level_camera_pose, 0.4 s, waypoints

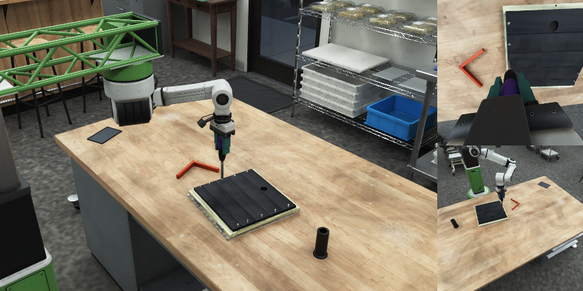R 8 899 1567, 0 100 0, 63 0 -78, 35. Base. Camera 1077, 0 49 87, 100 1 0
R502725642500600500563500422035 B500500500

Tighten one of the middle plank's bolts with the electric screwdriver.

R502725641500600500563501422000
